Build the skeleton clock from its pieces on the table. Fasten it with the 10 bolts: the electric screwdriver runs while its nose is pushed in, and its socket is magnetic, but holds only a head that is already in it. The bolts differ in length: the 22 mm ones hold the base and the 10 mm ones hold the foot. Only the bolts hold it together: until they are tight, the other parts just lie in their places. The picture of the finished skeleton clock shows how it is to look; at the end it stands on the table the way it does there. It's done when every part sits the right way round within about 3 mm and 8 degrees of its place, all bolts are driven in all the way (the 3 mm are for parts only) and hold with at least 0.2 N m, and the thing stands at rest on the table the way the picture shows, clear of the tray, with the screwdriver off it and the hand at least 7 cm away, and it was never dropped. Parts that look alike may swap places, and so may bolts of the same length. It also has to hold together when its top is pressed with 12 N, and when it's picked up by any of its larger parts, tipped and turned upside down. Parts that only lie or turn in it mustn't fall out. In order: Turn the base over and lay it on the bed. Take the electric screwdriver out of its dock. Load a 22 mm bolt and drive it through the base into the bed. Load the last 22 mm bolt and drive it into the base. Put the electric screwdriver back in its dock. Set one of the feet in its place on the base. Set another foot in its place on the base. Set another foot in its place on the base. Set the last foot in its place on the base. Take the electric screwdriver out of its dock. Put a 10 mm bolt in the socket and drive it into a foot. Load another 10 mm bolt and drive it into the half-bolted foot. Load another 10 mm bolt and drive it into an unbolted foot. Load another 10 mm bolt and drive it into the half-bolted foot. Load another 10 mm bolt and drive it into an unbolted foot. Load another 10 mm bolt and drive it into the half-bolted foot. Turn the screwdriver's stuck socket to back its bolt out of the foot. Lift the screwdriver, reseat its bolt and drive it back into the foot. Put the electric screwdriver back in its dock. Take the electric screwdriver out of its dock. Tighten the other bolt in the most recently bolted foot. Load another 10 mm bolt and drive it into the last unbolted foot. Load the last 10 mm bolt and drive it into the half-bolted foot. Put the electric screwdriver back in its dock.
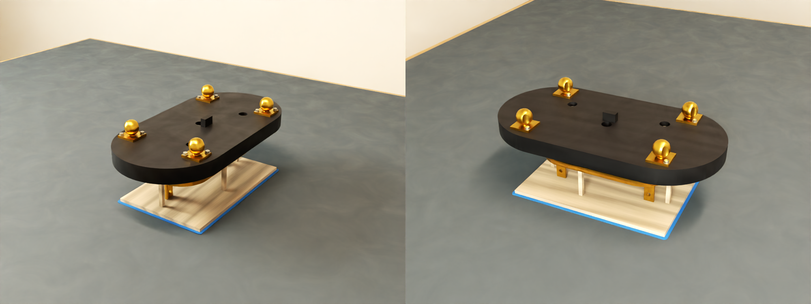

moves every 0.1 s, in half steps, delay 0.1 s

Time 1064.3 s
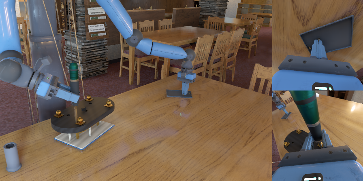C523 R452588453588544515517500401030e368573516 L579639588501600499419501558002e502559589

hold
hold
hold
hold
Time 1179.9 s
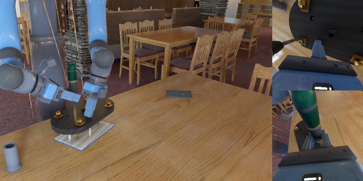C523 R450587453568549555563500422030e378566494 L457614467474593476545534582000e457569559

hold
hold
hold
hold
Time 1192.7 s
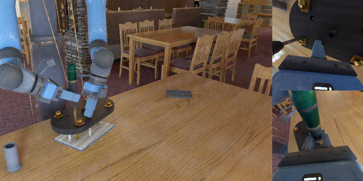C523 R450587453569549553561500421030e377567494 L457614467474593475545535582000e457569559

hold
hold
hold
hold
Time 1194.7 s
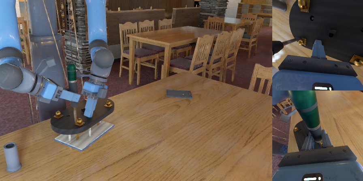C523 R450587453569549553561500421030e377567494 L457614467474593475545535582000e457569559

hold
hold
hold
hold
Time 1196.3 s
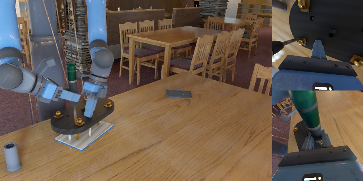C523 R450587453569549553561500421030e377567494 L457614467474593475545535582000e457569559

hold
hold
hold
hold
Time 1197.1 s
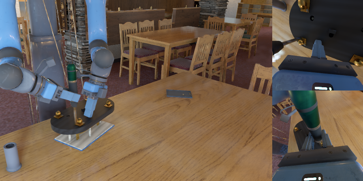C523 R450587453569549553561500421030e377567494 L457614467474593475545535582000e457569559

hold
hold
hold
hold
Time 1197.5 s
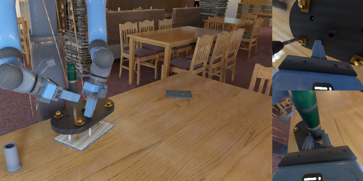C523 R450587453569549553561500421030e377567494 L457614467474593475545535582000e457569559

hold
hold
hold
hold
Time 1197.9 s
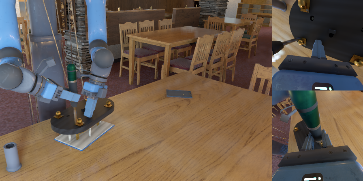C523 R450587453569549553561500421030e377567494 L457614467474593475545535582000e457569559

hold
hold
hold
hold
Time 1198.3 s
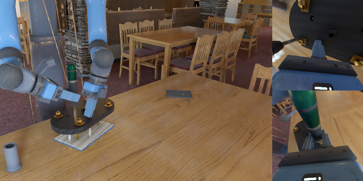C523 R450587453569549553561500421030e377567494 L457614467474593475545535582000e457569559

hold
hold
R498504500502498502500
R498504498504498501500
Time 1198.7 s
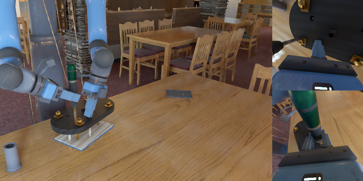C523 R450587453569549553561500421030e377567494 L457614467474593475545535582000e457569559

R497504496506498501500
R497504496
R497504496504498501500
hold
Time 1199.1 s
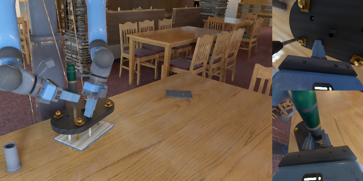C523 R450587453569548554561501421030e378566493 L457614467474593474545535582000e457569559

hold
hold
hold
hold
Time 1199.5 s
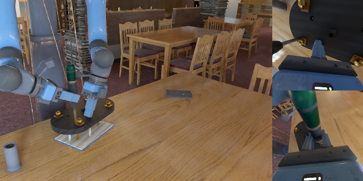C523 R450587453569547555561501421030e378566493 L457614467474593474545535582000e457569559

hold
hold
hold
hold
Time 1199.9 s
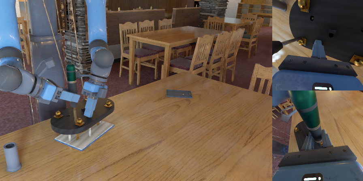C523 R450587453569547554561501421030e378566493 L457614467474593474545535582000e457569559

hold
hold
hold
hold
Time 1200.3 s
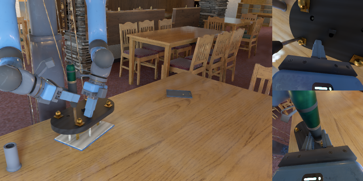C523 R450587453569547554561501421030e378566493 L457614467474593474545535582000e457569559

hold
hold
hold
hold
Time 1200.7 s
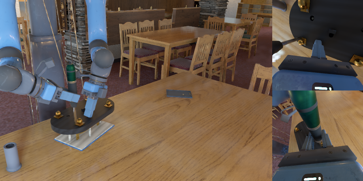C523 R450587453569547555561501421030e378566493 L457614467474593474545535582000e457569559

hold
hold
hold
hold
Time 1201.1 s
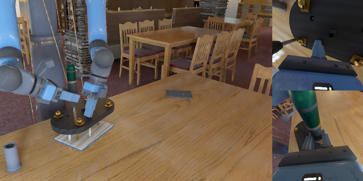C523 R450587453569547555561501421030e378566493 L457614467474593474545535582000e457569559

hold
hold
hold
hold
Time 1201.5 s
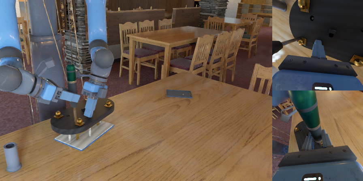C523 R450587453569547555561501421030e378566493 L457614467474593474545535582000e457569559

hold
hold
hold
hold
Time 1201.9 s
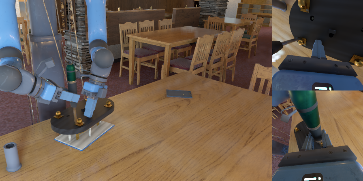C523 R450587453569547555561501421030e378566493 L457614467474593474545535582000e457569559

hold
hold
hold
hold
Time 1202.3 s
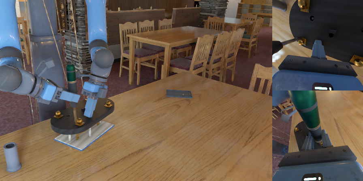C523 R450587453569547555561501421030e378566493 L457614467474593474545535582000e457569559

hold
hold
hold
hold
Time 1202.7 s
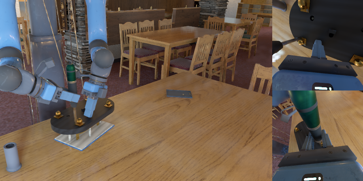C523 R450587453569547555561501421030e378566493 L457614467474593474545535582000e457569559

hold
hold
hold
hold
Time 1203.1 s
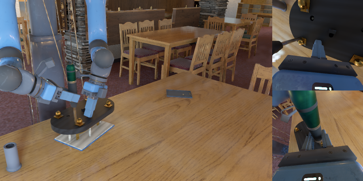C523 R450587453569547555561501421030e378566493 L457614467474593474545535582000e457569559

hold
hold
hold
hold
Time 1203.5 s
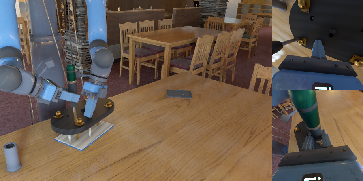C523 R450587453569547555561501421030e378566493 L457614467474593474545535582000e457569559

hold
hold
hold
hold
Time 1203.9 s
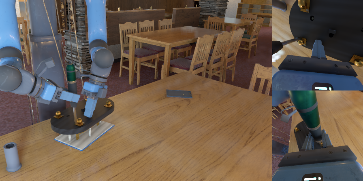C523 R450587453569547555561501421030e378566493 L457614467474593474545535582000e457569559

hold
hold
hold
hold
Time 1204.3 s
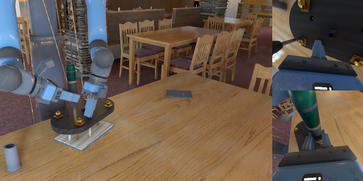C523 R450587453569547555561501421030e378566493 L457614467474593474545535582000e457569559

hold
hold
hold
hold
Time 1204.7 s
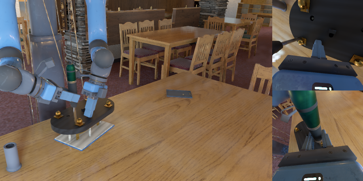C523 R450587453569547555561501421030e378566493 L457614467474593474545535582000e457569559

hold
hold
hold
hold
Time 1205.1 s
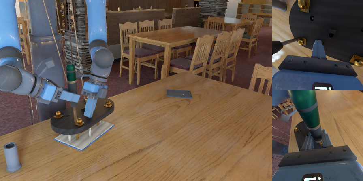C523 R450587453569547555561501421030e378566493 L457614467474593474545535582000e457569559

hold
hold
hold
hold
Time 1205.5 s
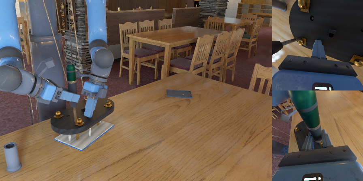C523 R450587453569547555561501421030e378566493 L457614467474593474545535582000e457569559

hold
hold
R499504496506498501500
R499504492510498500500
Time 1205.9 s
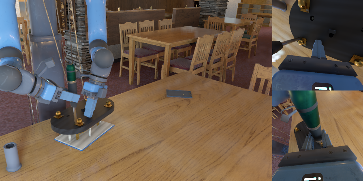C523 R450587453569547555561501421030e378566493 L457614467474593474545535582000e457569559

R497502492510500500500
R495502493510500498500
hold
hold
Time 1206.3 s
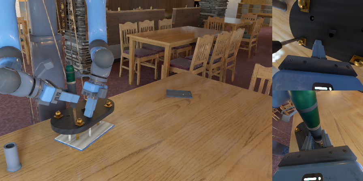C523 R450587452569545556562503421030e378565492 L457614467474593474545535582000e457569559

hold
hold
L501542504
hold
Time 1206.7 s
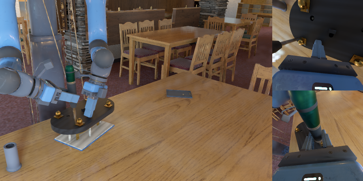C523 R450587452569545556562503421030e378565492 L457614467474593474545535582000e457569559

hold
hold
hold
hold
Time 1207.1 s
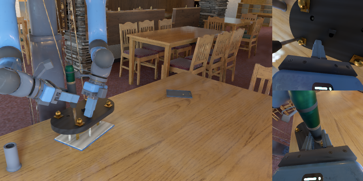C523 R450587452570545556562503421030e378565492 L457614467474593474545535582000e457569559

hold
hold
hold
hold
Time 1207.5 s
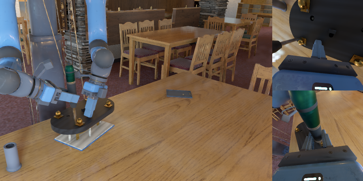C523 R450587452570545556562503421030e378565492 L457614467474593474545535582000e457569559

hold
hold
hold
hold
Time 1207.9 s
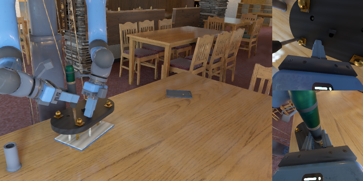C523 R450587452570545556562503421030e378565492 L457614467474593474545535582000e457569559

hold
hold
hold
hold
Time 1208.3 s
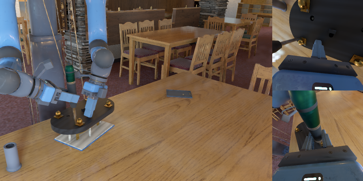C523 R450587452570545556562503421030e378565492 L457614467474593474545535582000e457569559

hold
hold
hold
hold
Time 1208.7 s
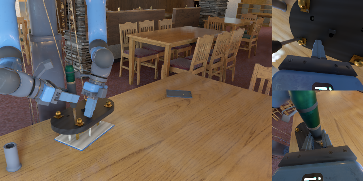C523 R450587452570545556562503421030e378565492 L457614467474593474545535582000e457569559

hold
hold
hold
R499502494510500500500
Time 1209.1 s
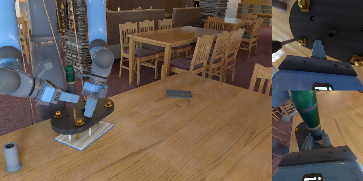C523 R450587452570545556562503421030e378565492 L457614467474593474545535582000e457569559

R498502490514500500500
R498502490514500500500
R498502490514500500500
R498504488514500500500
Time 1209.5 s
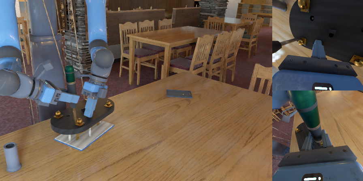C523 R450587451569544557562505421030e378565491 L457614467474593474545535582000e457569559

R497504490
hold
hold
hold
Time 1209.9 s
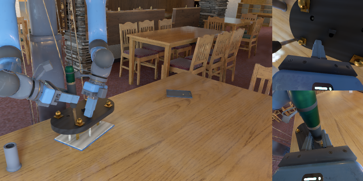C523 R450587451570543558562505422030e378564490 L457614467474593474545536582000e457569559

hold
R497504492510500500500
hold
hold
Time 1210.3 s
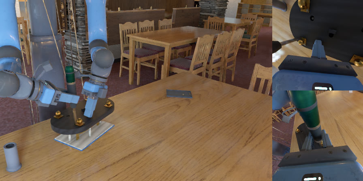C523 R450587451570542558562505422030e378564490 L457614467474593474545536582000e457569559

hold
hold
hold
hold
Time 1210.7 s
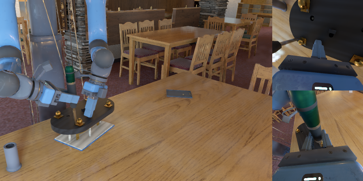C523 R450587451570542558562505422030e378564490 L457614467474593474545536582000e457569559

hold
hold
hold
hold
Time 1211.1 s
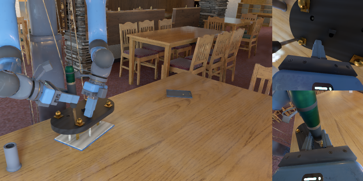C523 R450587451570542558562505422030e378564490 L457614467474593474545536582000e457569559

hold
hold
hold
hold
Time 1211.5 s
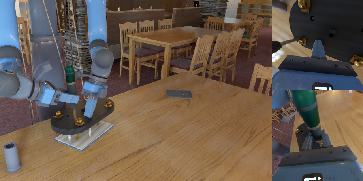C523 R450587451570542558562505422030e378564490 L457614467474593474545536582000e457569559

hold
hold
hold
hold
